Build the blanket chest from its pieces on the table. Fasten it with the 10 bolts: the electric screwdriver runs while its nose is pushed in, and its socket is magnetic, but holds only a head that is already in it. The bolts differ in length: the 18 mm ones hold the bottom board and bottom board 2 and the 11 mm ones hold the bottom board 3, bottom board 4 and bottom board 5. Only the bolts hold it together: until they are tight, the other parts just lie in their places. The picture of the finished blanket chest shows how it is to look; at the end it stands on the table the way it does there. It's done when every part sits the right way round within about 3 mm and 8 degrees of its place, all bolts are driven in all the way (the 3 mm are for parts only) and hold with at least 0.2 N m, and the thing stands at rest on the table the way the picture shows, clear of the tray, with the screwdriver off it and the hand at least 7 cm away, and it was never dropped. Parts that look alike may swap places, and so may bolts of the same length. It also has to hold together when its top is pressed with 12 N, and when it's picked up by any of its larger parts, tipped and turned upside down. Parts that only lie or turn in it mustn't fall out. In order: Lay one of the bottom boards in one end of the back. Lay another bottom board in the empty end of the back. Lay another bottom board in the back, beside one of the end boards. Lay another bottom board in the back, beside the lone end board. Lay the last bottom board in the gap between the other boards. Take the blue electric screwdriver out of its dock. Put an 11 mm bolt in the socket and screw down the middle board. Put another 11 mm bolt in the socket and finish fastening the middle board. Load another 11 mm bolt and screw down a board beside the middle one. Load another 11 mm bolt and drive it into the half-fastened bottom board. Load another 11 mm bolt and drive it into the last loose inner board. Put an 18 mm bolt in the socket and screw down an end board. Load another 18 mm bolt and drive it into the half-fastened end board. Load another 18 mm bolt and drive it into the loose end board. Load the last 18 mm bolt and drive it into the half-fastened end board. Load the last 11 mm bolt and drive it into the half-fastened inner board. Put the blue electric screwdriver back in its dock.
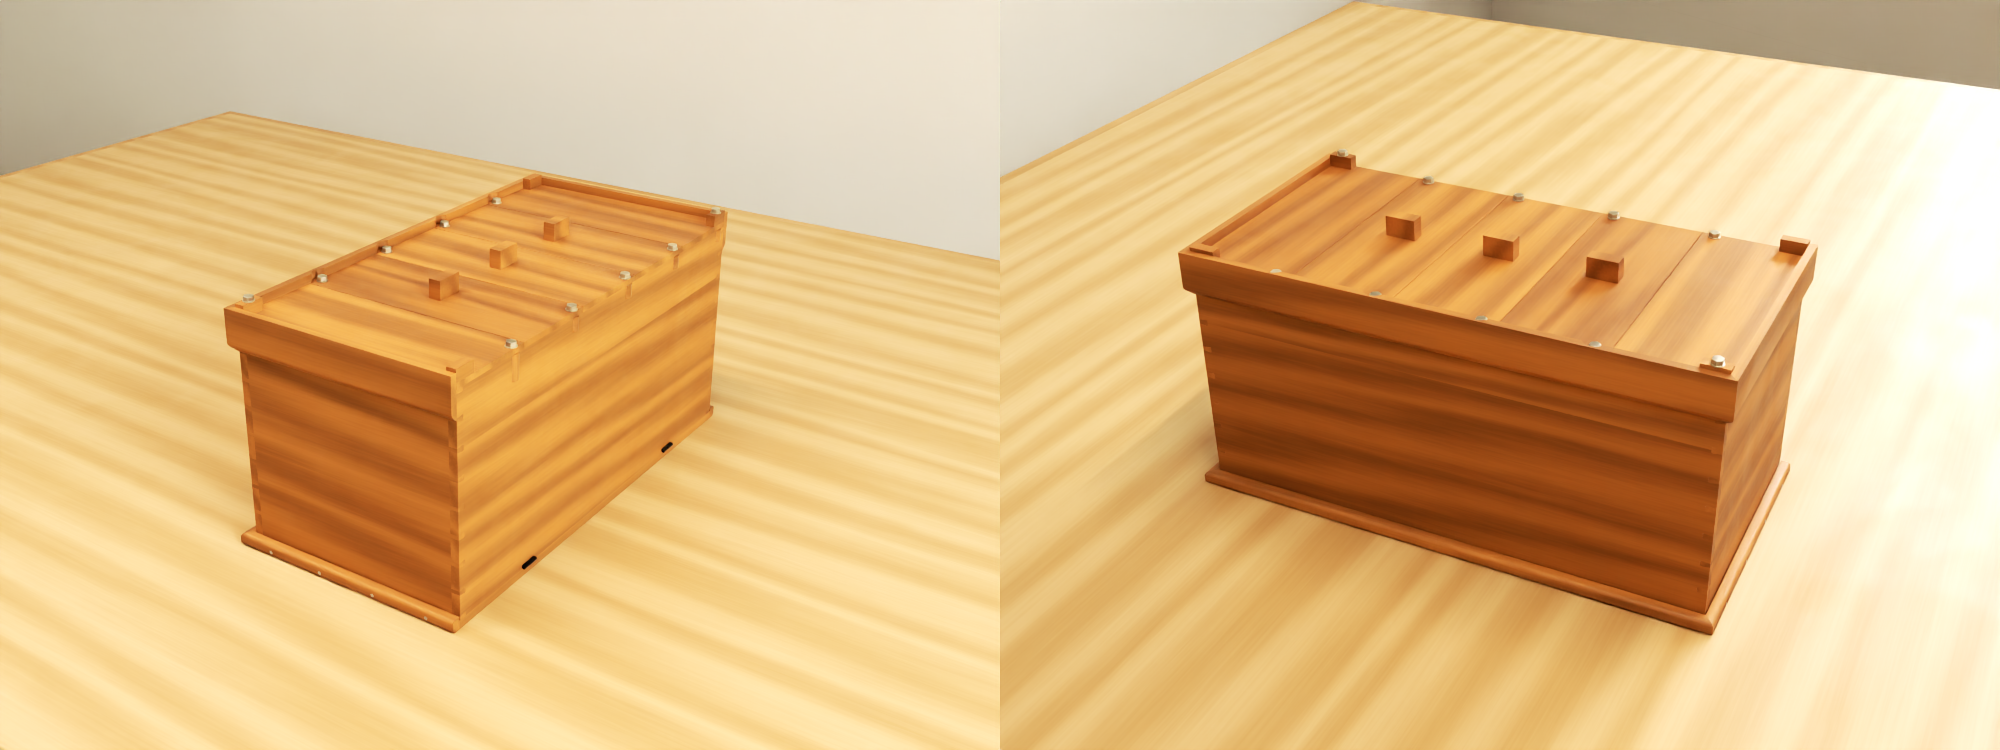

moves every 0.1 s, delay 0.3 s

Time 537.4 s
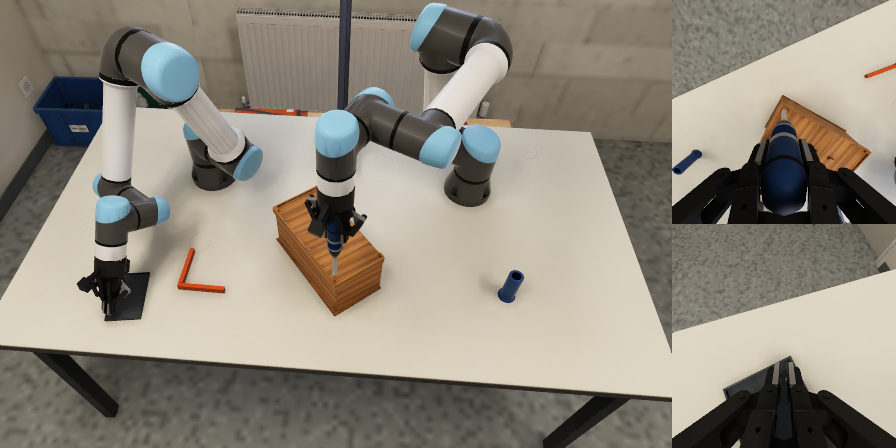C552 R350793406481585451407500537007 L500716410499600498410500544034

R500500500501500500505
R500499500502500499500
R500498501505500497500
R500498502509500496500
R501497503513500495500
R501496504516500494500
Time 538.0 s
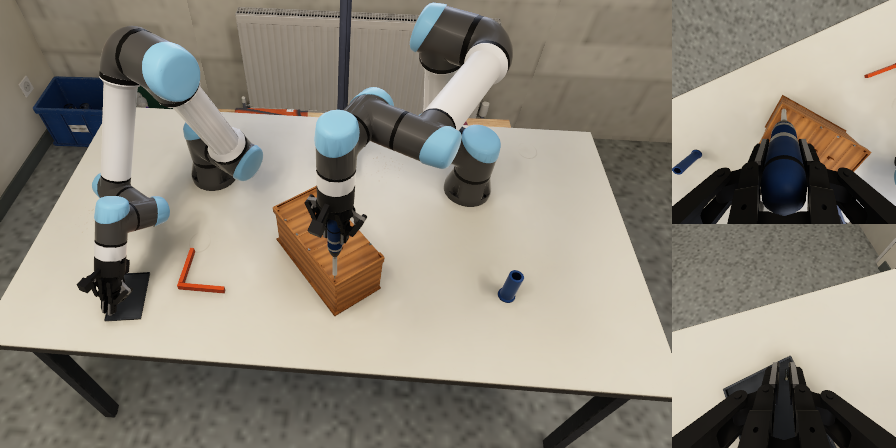C552 R350793406481586452407500537012 L500716410499600498410500544034

R501494504517500493500
R501495504517500492500
R501495505516500493500
R502495504514500494500
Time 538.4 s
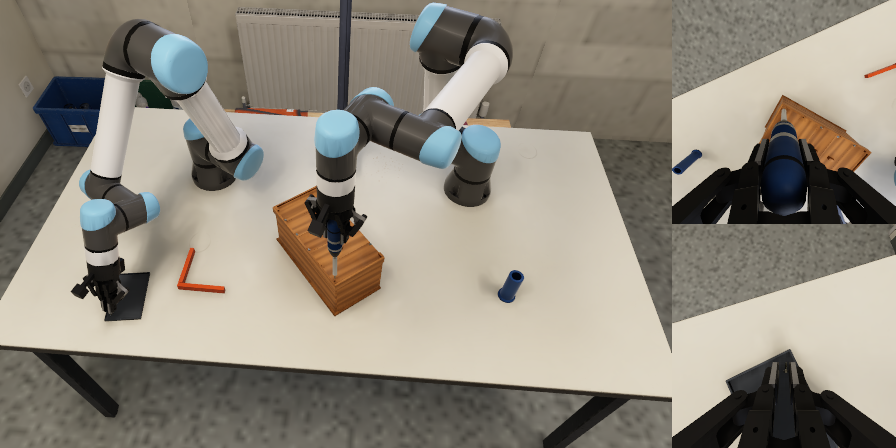C552 R350792408489595471407500537012 L500716410499600498410500544034

R501496503511500496500
R500498503508500497500
R500499502
R500499500502500499500
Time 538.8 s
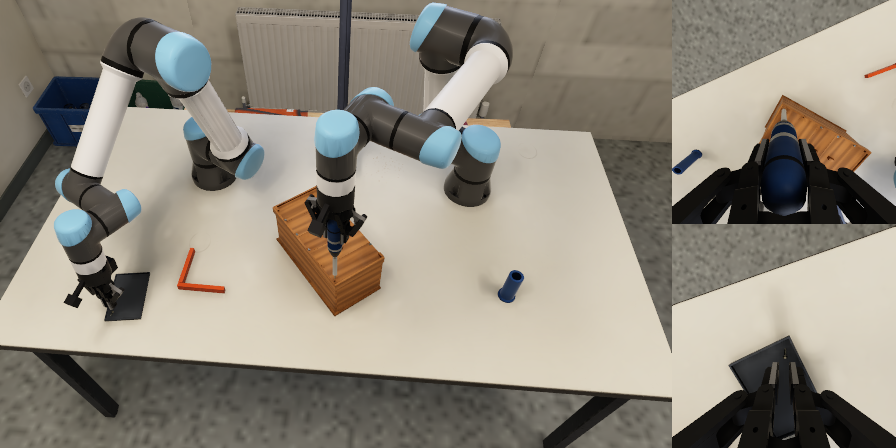C552 R351790409498600493407501537012 L500716410499600498410500544034

R500500500
hold
R500500500
hold
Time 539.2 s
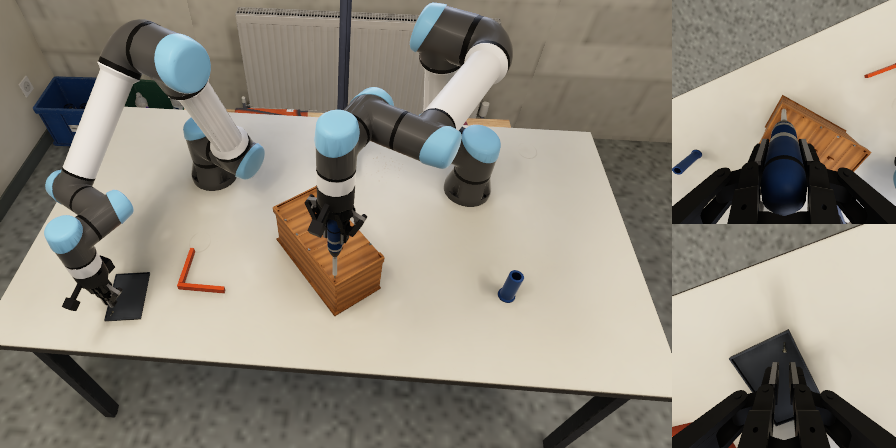C552 R351789410501600499407501537012 L500716410499600498410500544034

hold
hold
hold
hold
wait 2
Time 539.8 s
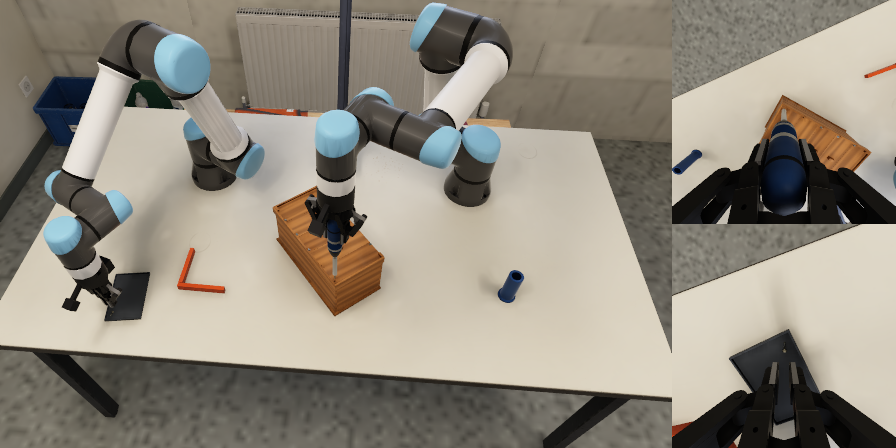C552 R351789410501600499407501537012 L500716410499600498410500544034

hold
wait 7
R500502500
R500506500
R499509500
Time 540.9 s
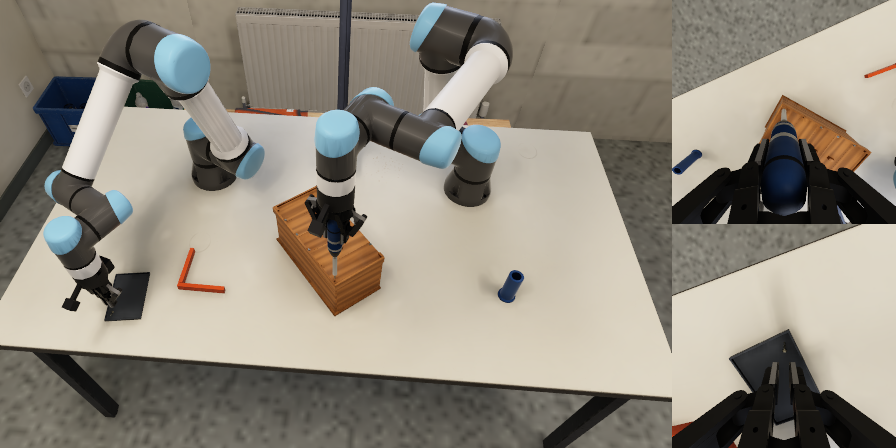C552 R351789410501600499407501537012 L500716410499600498410500544034

R499509499
R499508499
R500507500
R501507501
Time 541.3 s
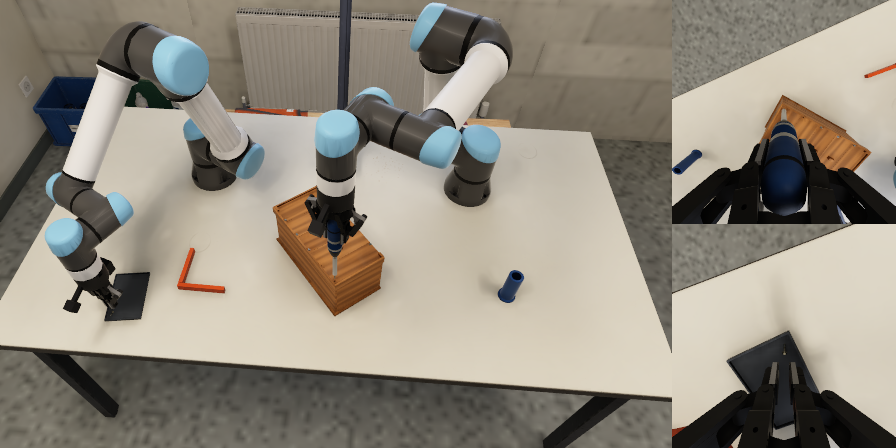C552 R351792410501600499407501537012 L500716410499600498410500544034

R501506500
R500504500
R499503500
R499503500
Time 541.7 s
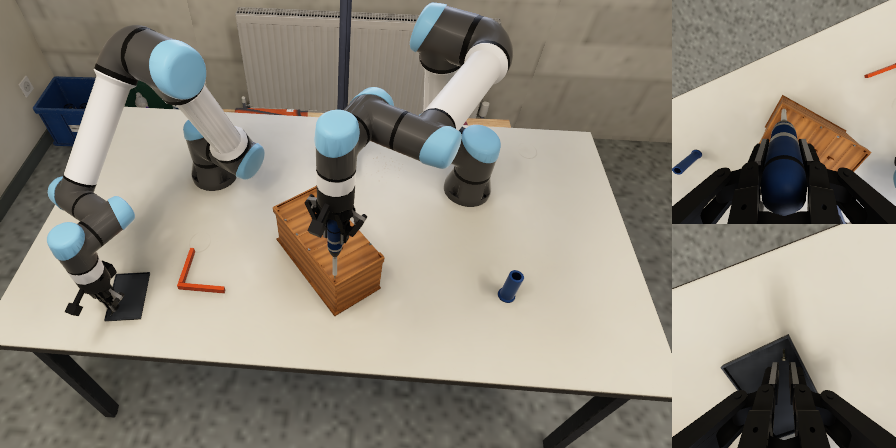C552 R351795410501600499407501537012 L500716410499600498410500544034

R500503500
R500502500
hold
R500501500
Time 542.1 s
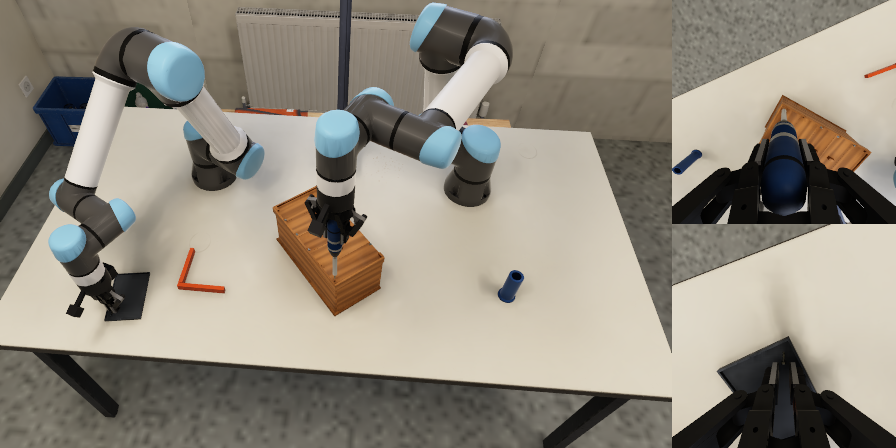C552 R351796410501600499407501537012 L500716410499600498410500544034

R500502500
hold
R500502500
R500503500500500500489
hold
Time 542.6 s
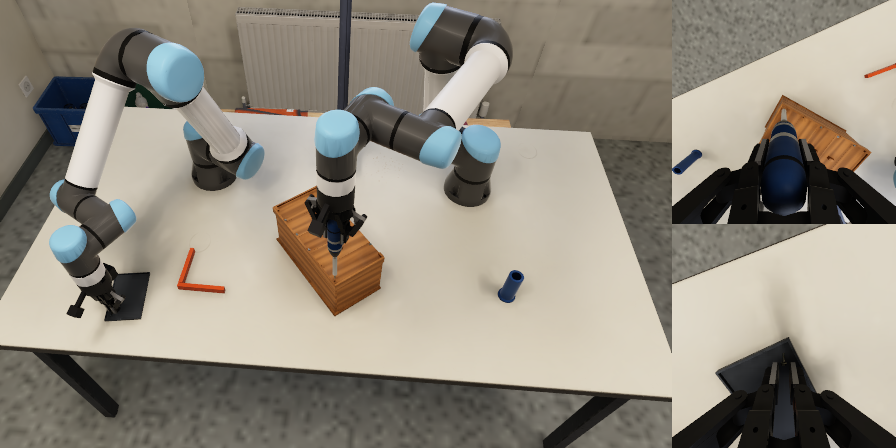C552 R351797410500600499407501537011 L500716410499600498410500544034

hold
R501503500
hold
hold
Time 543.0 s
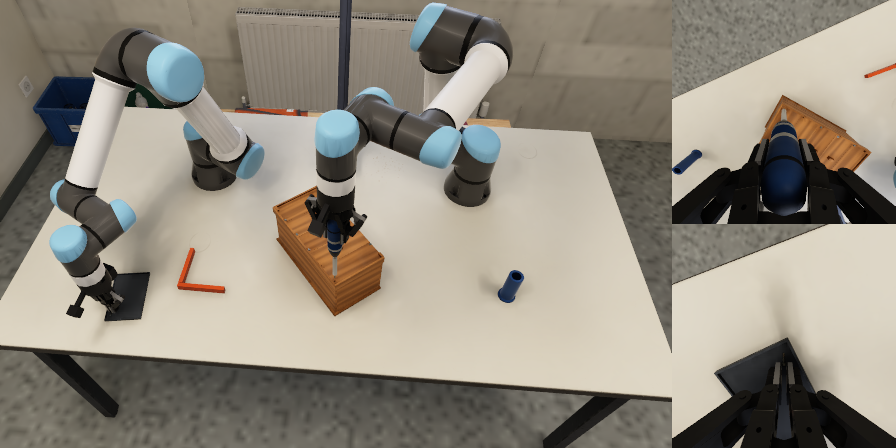C552 R350797410500600499407501537004 L500716410499600498410500544034

hold
hold
hold
hold
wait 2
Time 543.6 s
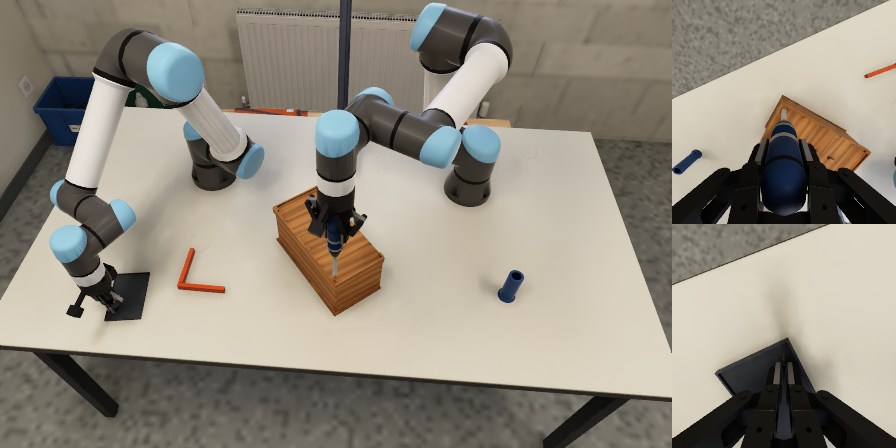C552 R350797410500600499407501537004 L500716410499600498410500544034

R501501500
R501497500
R503497503
R506496506
R500500500
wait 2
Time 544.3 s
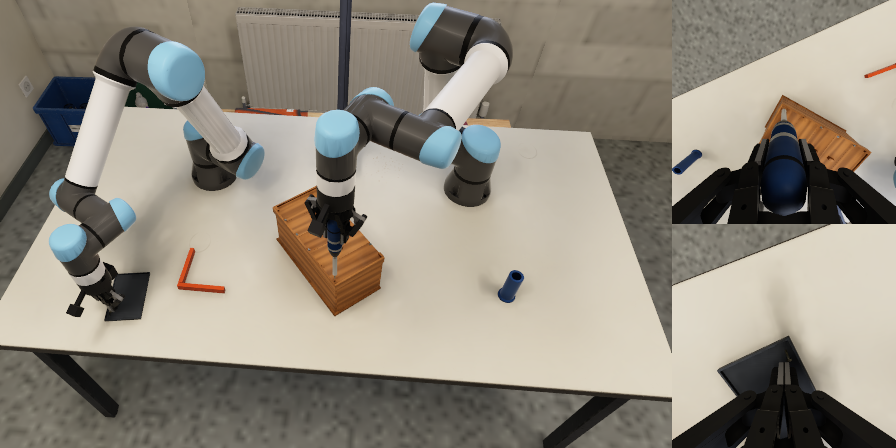C552 R351796411500600499407501537000 L500716410499600498410500544034

hold
hold
hold
hold
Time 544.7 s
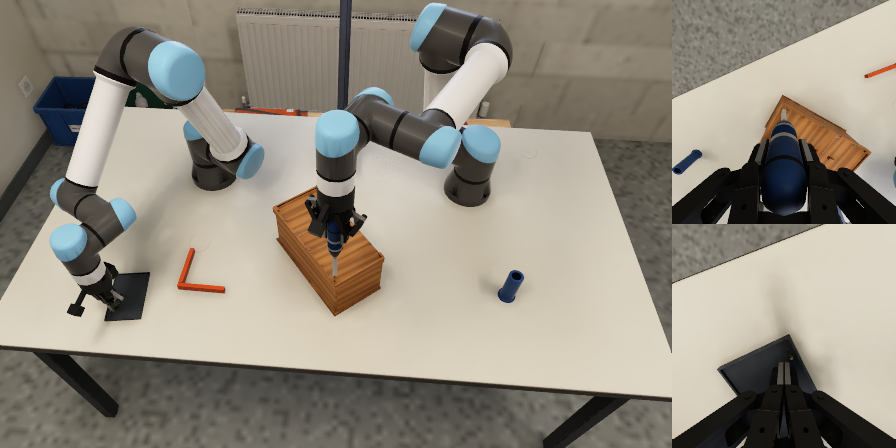C552 R351796410500600499407501537000 L500716410499600498410500544034

hold
R500500500500500500514
R500500500500500500511
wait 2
R500499500
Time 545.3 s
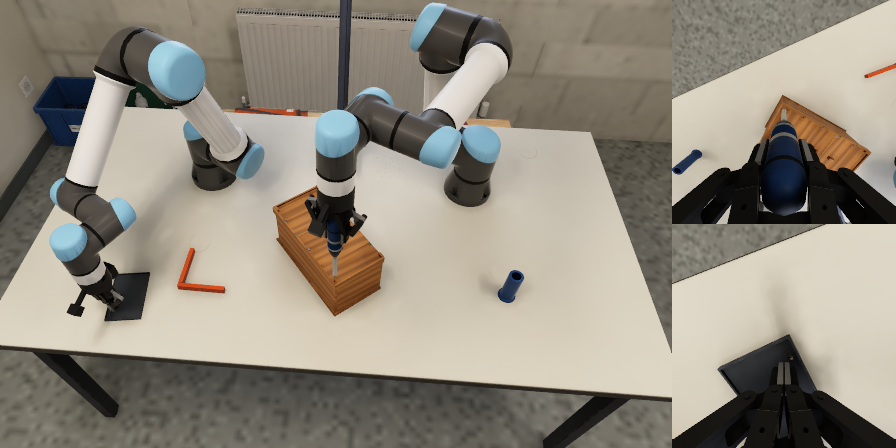C552 R351796410500600499407501537015 L500716410499600498410500544034

R500497500
R500494500
R500490500
R499489500
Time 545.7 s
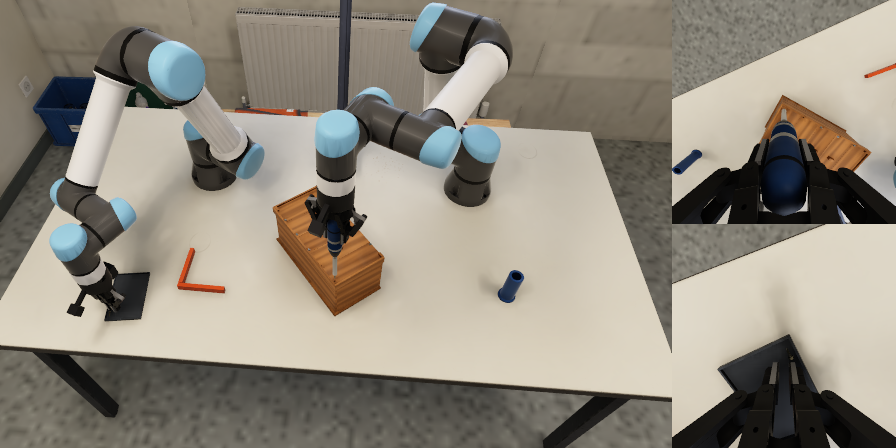C552 R351796410500600499407501537011 L500716410499600498410500544034

R499491501
R500495501
hold
hold
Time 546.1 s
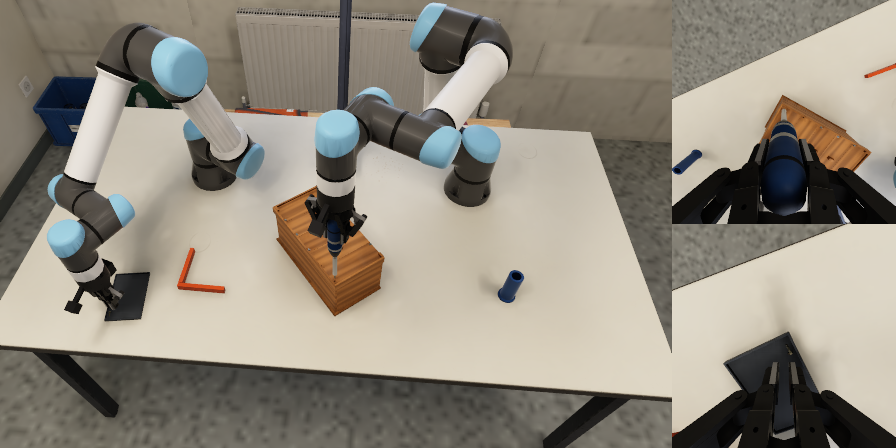C552 R351792410500600499407501537011 L500716410499600498410500544034

hold
hold
hold
hold
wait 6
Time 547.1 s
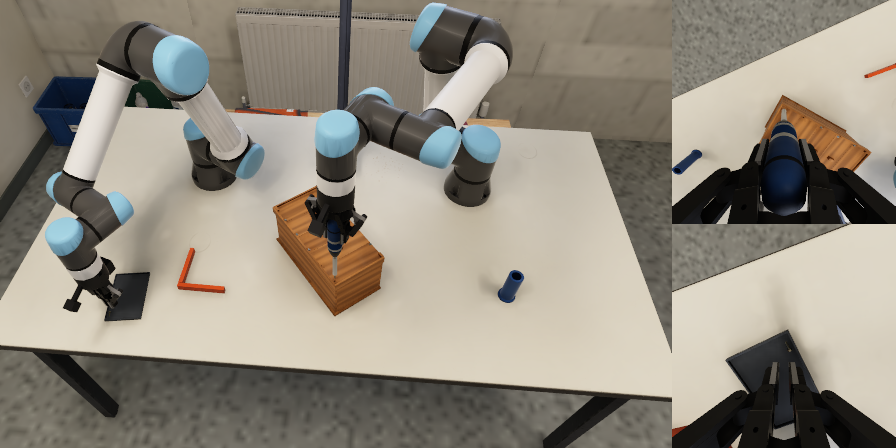C552 R351791410500600499407501537011 L500716410499600498410500544034

hold
hold
hold
hold
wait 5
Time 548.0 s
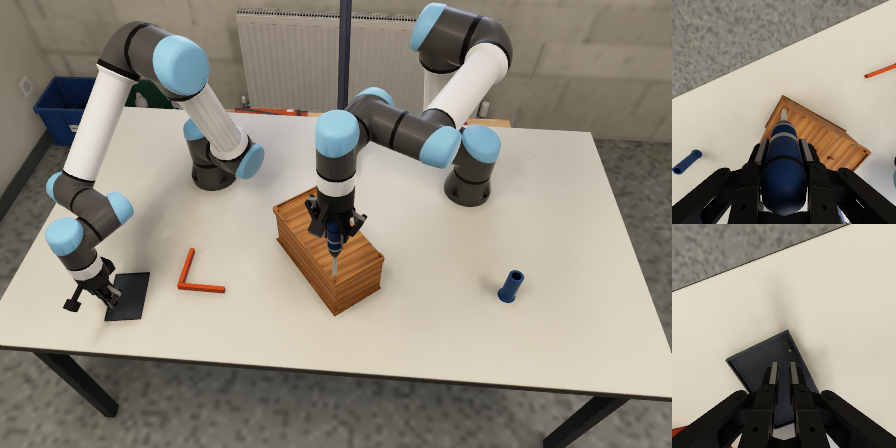C552 R351791410500600499407501537011 L500716410499600498410500544034

hold
hold
hold
hold
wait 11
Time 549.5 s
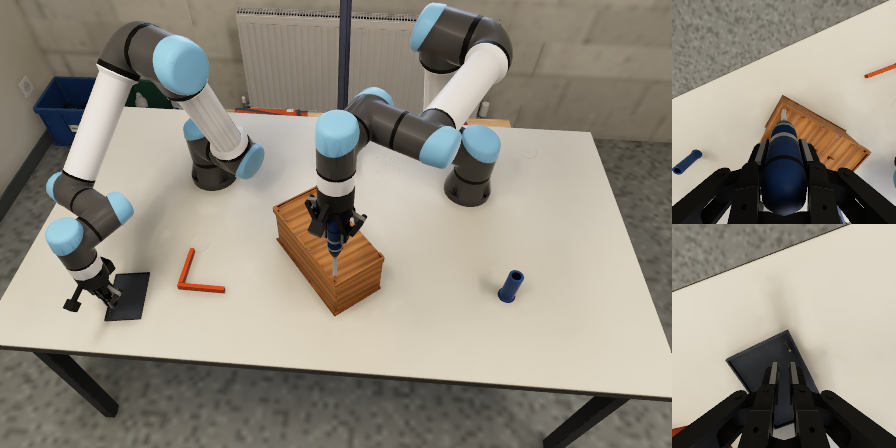C552 R351791410500600499407501537011 L500716410499600498410500544034

hold
hold
hold
hold
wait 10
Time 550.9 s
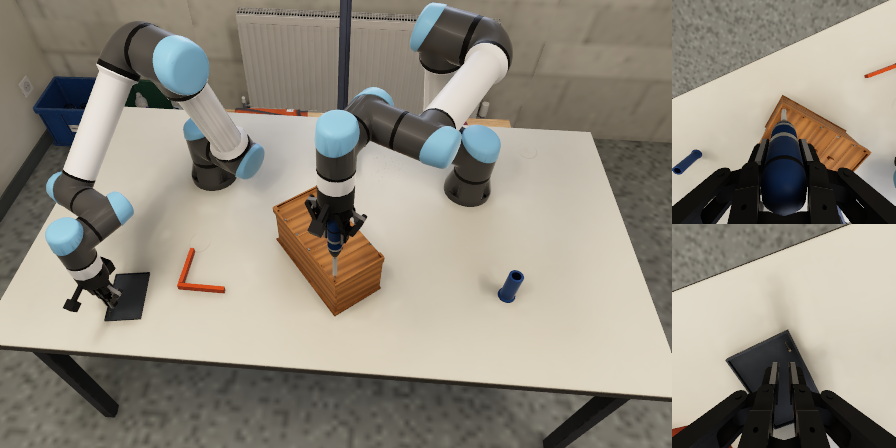C552 R351791410500600499407501537011 L500716410499600498410500544034

hold
hold
hold
hold
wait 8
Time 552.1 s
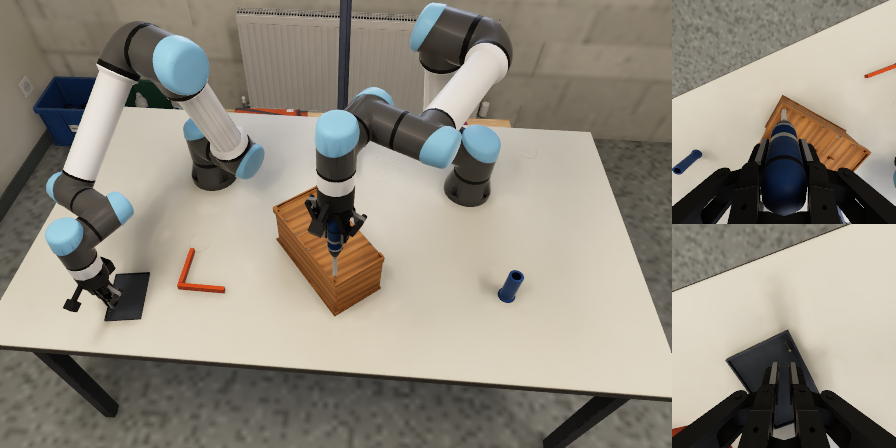C552 R351791410500600499407501537011 L500716410499600498410500544034

hold
hold
hold
hold
hold
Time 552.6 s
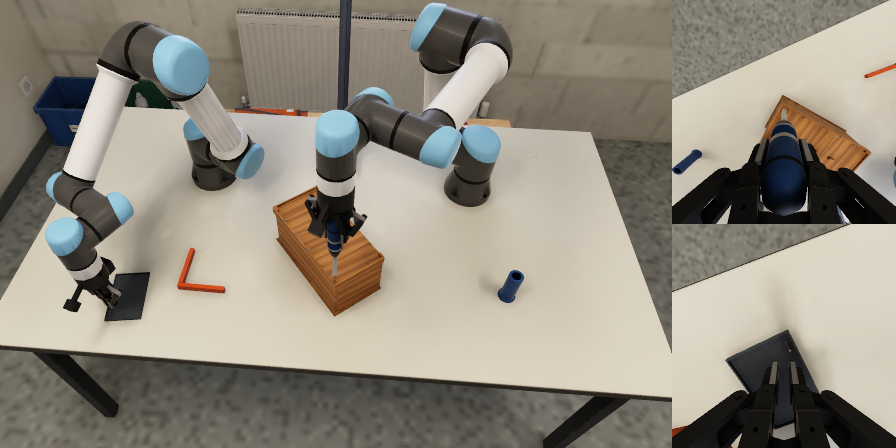C552 R351791410500600499407501537011 L500716410499600498410500544034

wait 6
R500498500
R500496500
R500492500500501500497
R501487498500502500500
R501485498500502500500
R501488499500502500500
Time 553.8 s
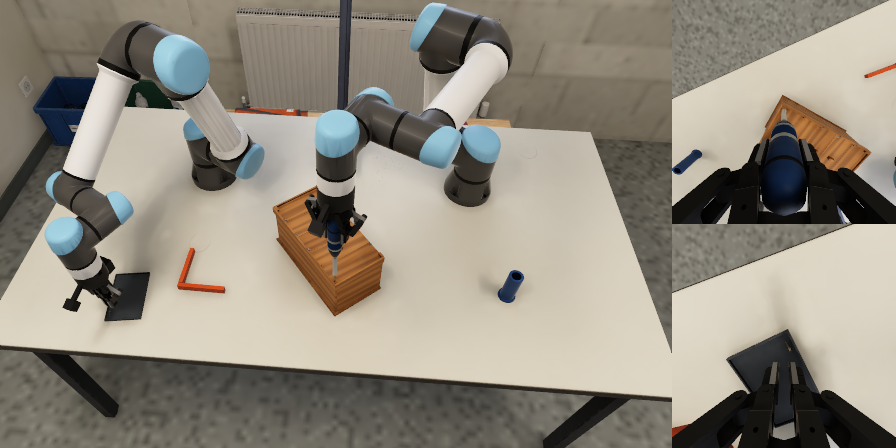C552 R351790410500600499407501537010 L500716410499600498410500544034

R501493500500502500500
hold
R500500500
hold
